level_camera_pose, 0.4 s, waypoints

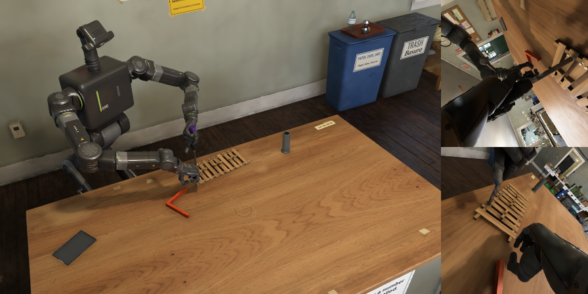R -194 1200 1350, 0 100 0, 85 0 53, 3, tips 18 34 106, 18 60 108, 6 43 75, -10 40 66, -21 39 59. L -144 1072 1472, 67 28 -69, 73 -7 68, 0, tips 64 -96 79, 21 -29 73, 5 -27 62, -11 -25 57, -29 -45 74. Base. Camera 2001, -3 59 80, 100 5 0
R451800588500600500585500553003t500500500i500500500m500500500r500500500l500500500 L464768618567528431573493568000t500500500i500500500m500500500r500500500l500500500 B500500500

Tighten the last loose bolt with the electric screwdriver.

Rt500500499r500500499 L464770617567528431573493568000t500500501i501500496m500499499r500499498
